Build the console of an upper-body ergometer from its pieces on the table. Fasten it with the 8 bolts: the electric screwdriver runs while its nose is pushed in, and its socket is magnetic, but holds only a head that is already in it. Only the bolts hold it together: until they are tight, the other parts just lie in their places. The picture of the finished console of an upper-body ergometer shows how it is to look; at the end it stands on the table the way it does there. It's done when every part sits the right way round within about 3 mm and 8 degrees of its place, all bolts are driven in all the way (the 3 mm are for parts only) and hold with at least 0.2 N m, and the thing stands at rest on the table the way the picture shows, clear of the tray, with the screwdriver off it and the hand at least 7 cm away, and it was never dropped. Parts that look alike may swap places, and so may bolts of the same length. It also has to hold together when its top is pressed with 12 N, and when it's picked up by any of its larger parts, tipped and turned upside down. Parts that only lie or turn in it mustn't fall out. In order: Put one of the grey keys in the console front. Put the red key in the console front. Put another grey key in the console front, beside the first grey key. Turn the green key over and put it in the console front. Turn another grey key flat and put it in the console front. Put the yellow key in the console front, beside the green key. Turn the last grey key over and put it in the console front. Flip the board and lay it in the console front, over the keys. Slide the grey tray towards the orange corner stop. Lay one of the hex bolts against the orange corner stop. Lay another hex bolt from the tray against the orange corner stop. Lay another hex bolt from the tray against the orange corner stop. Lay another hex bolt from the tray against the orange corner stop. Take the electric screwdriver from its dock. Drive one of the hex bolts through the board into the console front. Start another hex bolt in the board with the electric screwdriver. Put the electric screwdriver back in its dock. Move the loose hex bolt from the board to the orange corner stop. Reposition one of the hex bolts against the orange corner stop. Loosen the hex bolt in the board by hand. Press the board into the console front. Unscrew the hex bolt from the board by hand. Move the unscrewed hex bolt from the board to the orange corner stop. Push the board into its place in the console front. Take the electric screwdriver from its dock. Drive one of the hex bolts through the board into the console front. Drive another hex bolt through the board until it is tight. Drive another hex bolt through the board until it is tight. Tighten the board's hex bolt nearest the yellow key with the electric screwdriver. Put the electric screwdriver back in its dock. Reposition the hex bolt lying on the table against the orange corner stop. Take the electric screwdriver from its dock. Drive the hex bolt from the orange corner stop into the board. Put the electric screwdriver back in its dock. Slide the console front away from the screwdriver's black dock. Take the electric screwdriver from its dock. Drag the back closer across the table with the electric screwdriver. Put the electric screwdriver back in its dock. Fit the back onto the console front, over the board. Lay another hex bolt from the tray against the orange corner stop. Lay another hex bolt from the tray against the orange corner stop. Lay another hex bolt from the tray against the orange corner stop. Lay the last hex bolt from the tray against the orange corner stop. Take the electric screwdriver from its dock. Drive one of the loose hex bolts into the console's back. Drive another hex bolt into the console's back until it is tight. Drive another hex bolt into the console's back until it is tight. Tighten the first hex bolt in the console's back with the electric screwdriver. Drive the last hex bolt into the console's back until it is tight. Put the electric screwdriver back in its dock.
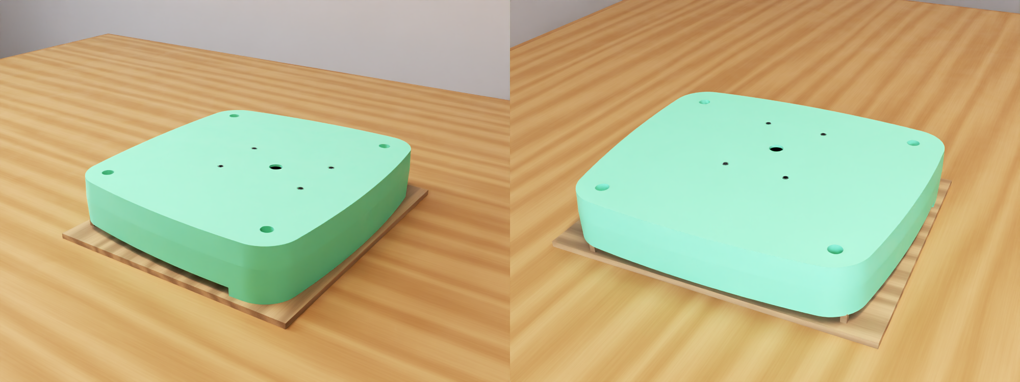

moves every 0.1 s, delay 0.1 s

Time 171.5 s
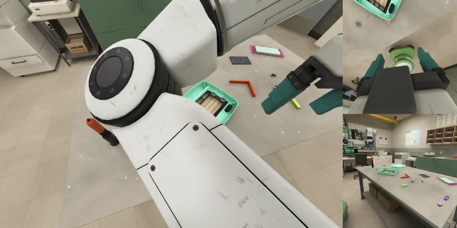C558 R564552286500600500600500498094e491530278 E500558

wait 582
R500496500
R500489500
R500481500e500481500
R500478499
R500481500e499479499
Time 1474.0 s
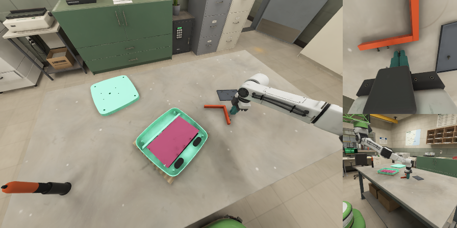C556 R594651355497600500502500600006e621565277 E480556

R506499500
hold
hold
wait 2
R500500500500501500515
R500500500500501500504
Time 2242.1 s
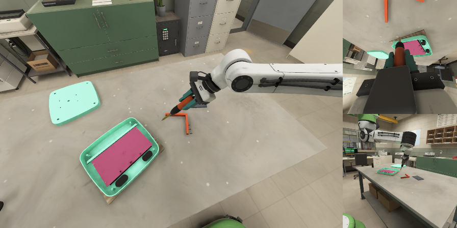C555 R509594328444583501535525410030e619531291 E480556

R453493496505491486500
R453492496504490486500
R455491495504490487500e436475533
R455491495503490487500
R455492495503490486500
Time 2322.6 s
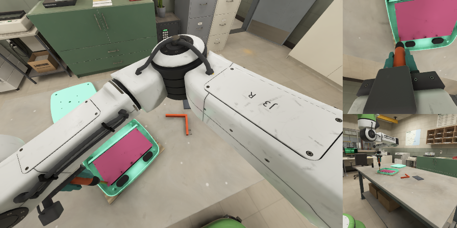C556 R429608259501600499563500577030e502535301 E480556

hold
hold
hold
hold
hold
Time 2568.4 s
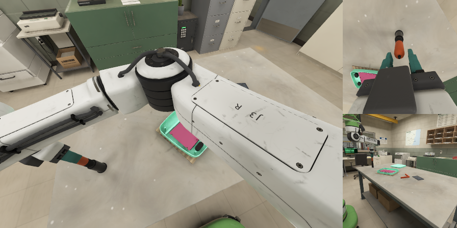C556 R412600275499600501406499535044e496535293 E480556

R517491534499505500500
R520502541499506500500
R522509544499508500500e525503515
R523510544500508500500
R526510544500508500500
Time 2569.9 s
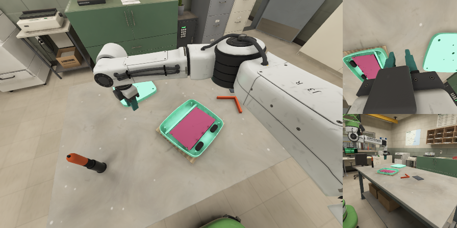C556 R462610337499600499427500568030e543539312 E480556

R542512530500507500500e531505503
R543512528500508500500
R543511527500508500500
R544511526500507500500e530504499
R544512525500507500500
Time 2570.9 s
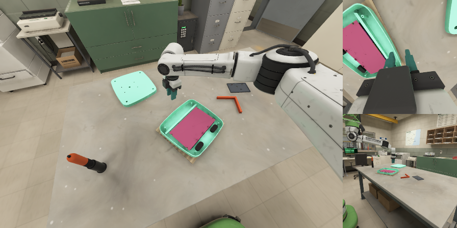C556 R500623361498600498446500584030e566546310 E480556

R548510514500507500500
R550510513500508500500
R550510511500508500500
R550509509500507500500e528502490
R551511507500507500500
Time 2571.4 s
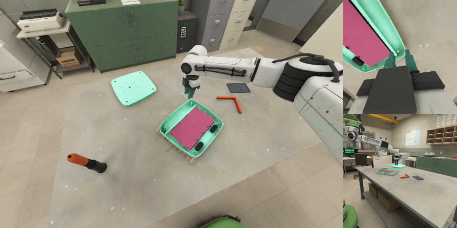C556 R525629368497600498458500591030e580549306 E480556

R551511505500507500500
R551511502500507500500e526504487
R550510501500507500500
R550511500500507500500
R550511498501507500500
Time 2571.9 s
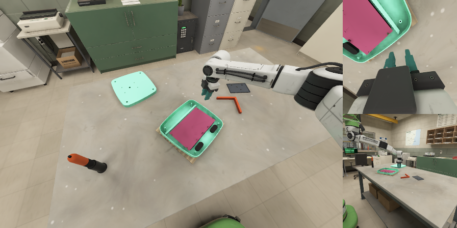C556 R552635369497600499470500595030e594551300 E480556

R551510496501508500500e525503484
R551510494500508500500
R551511493500507500500
R550512489500507499500
R550510486500507499500e524503480
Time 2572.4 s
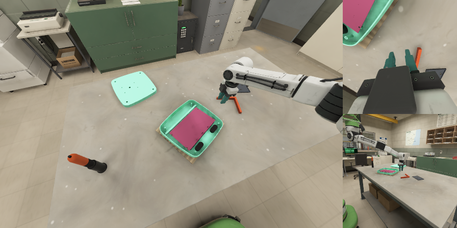C556 R578641367496600500483500599030e606554291 E480556

R550510484500507500500
R550510484500507500500
R548510483500507500500e518502480
R546510483500507500500
R538507485500506500500
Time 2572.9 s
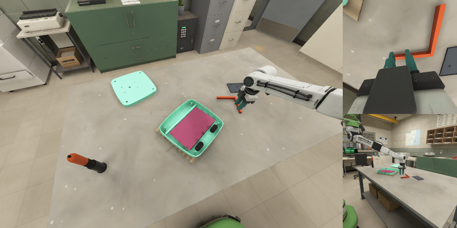C556 R606646357497600500497500600030e619556278 E480556

R527506489500504500500
R515503494500502499500
R506501497
hold
R501499500
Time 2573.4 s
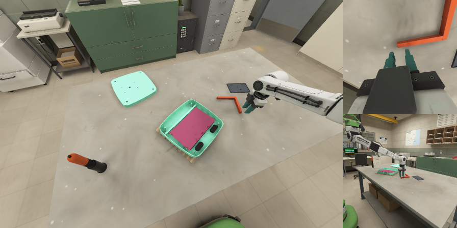C556 R614648354497600500501500600030e621557274 E480556

hold
hold
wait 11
R500501500500500500490
R499507500
R499513500
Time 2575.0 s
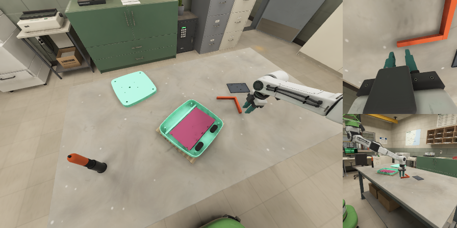C556 R614649354497600500501500600030e621557275 E480556

R499516500
R500514500
R500508500
hold
hold
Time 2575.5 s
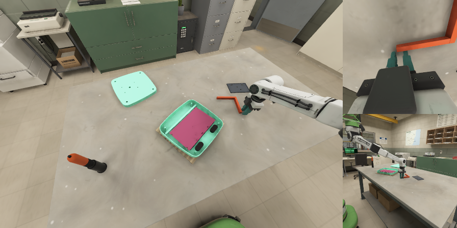C556 R614655354497600500501500600020e619561276 E480556

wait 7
R500500500
R500502499
R500503499500500501500
R500503499
R499502500
R499502500
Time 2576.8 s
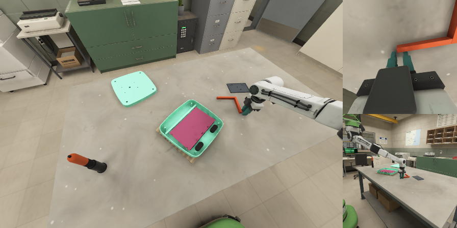C556 R614656354497600500501500600020e618562276 E480556

R500502499
R500503499
R500503500
R500500500
hold
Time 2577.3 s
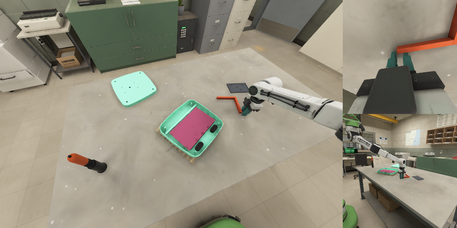C556 R614657354497600500501500600020e618563276 E480556

hold
hold
hold
hold
R500500500500500500480
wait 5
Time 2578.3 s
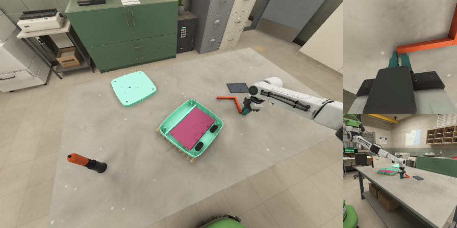C556 R614657354497600500501500600012e618563276 E480556

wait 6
R501500499
R504499499
R508499499
R510498500
R510499500
R511499501
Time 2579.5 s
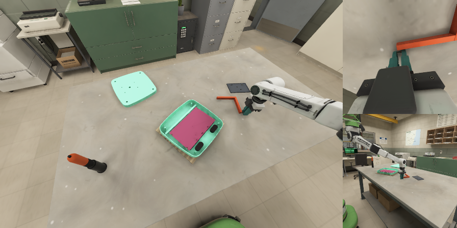C556 R616656354497600500501500600012e618562275 E480556

R511499501
R510499500
R509500500
hold
R501500500
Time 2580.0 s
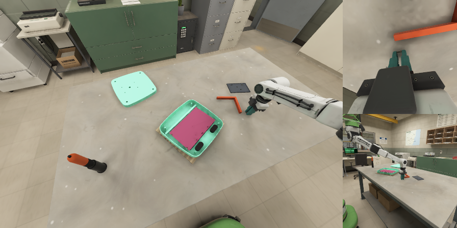C556 R622656354497600500501500600012e618562276 E480556

hold
hold
hold
R500499500500500500515
R500499500500500500504
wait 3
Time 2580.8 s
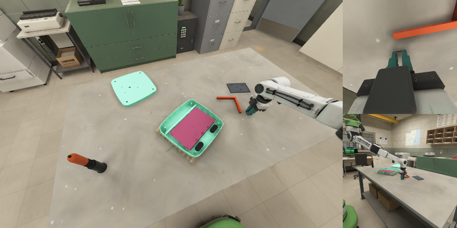C556 R622656354497600500501500600020e618562276 E480556

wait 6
R500500500500500500524
R500495500
R500488499
R500484499
R499485499
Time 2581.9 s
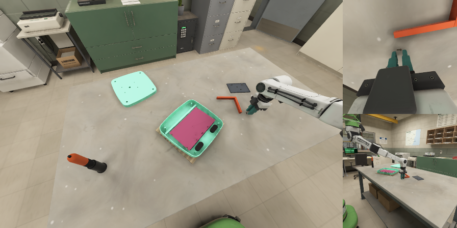C556 R622652354497600500501500600022e620560274 E480556

R499489500
hold
hold
hold
hold
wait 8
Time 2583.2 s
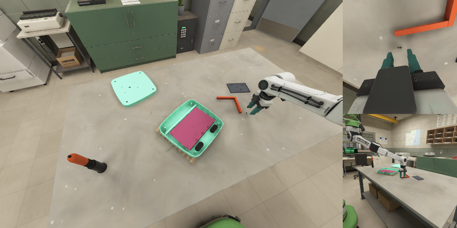C556 R622650354497600500501500600040e621559274 E480556

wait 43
R500499500500502500490
R500499500500508500500e501497501
R499500501500515500500
R499500502500522499500
R499500502499528499500
R499500502499532499500
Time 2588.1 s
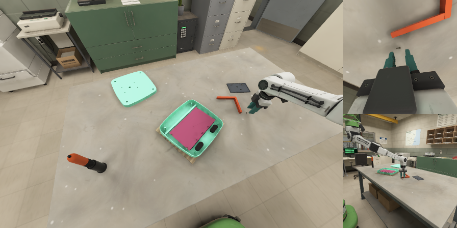C556 R622650354497600501521500598030e621559274 E480556

R499500502499533499500e497502502
R498500502500533500500
R498500502500532500500
R498500502499532500500
R498500502499533499500e497502502
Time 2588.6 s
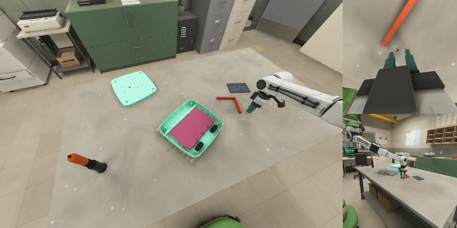C556 R621650356498600501575501566030e619562275 E480556

R499500502500533499500
R499499503500532499500
R499499503500531500500
R499500502500529500500e497502502
R499500501500523500500
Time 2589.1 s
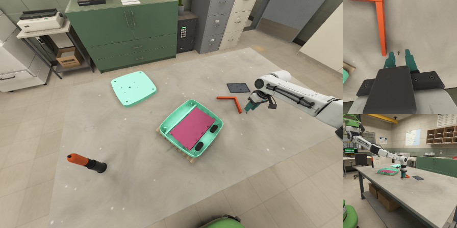C556 R620650357499600500599501514030e618563275 E480556

R499500501500516499500
R499500500500508500500
hold
R501499500500500500500
hold
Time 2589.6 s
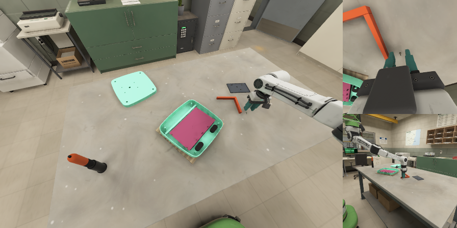C556 R620650357500600500600500494030e617564276 E480556

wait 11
R499501500500500500481
R499506500
R498510499
R499511499
R499508499
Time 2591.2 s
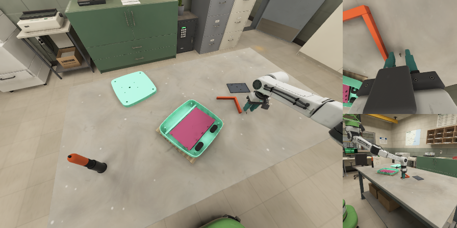C556 R620653357500600500600500494029e616566276 E480556

R499505500
R499501500
hold
hold
hold
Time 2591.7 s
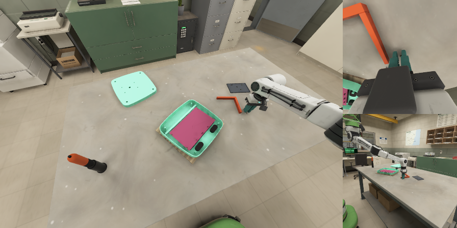C556 R619655357500600500600500494011e615566276 E480556

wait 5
R500500500
R501502500
R501504501
R500504501
R500503501
R501502500
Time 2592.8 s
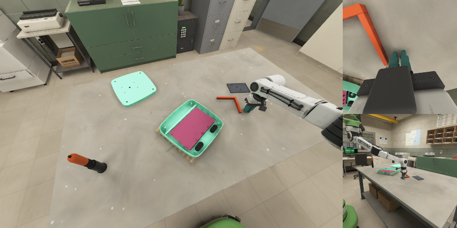C556 R620656358500600500600500495011e614567277 E480556

R500503500
R500503500
R500503500
R500500500
hold
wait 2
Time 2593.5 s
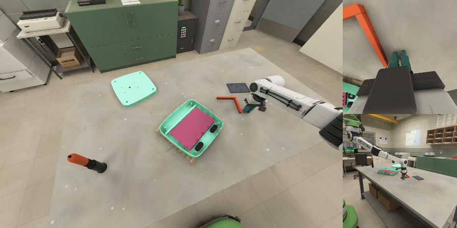C556 R620657358500600500600500494011e613567277 E480556

hold
hold
hold
R500500500500500500489
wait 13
R499496499500501500500
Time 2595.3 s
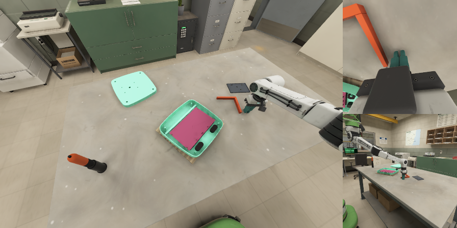C556 R620657358500600500600500494006e613567277 E480556

R498486499500502500500
R495477499500506500500
R487474497500517500500
R478476495500527500500
R475482494500532500500e507500492
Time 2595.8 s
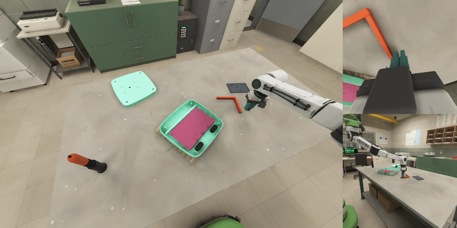C556 R614647356500600500596500472006e618565273 E480556

R475488494500533501500
R474493494500533501500
R474495494499533500500e497509496
R475495495499533500500
R475494495500533500500
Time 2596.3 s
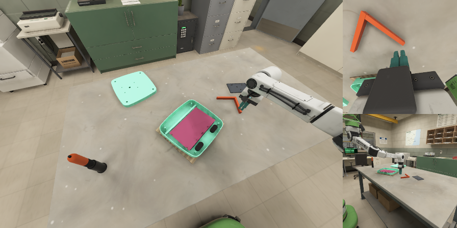C556 R601642354500600500564500423006e618569271 E480556

R475493495500533500500e496511496
R475491495500533500500
R476490495500532500500
R477491495500529500500e493509499
R483493497500522500500
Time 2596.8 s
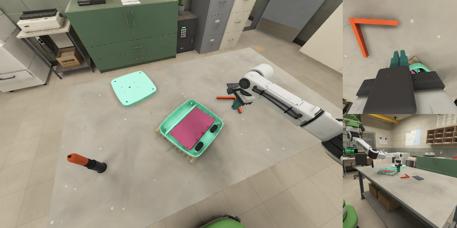C556 R590638351500600500517500401006e616574269 E480556

R489496498500515501500
R495498499
R499499500500502500500
hold
hold
hold
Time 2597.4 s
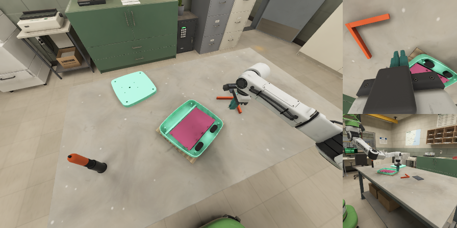C556 R586637351499600500498500400006e614576269 E480556

B501496500
B503485500
B505471500
B507459500
B508452500
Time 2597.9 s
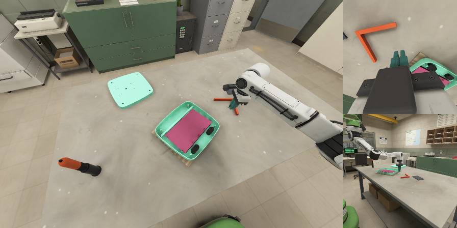C556 R589638355499600500499500400006e616577273 E480556

B509450500
B508452500
B507459500
B505471500
B503485500
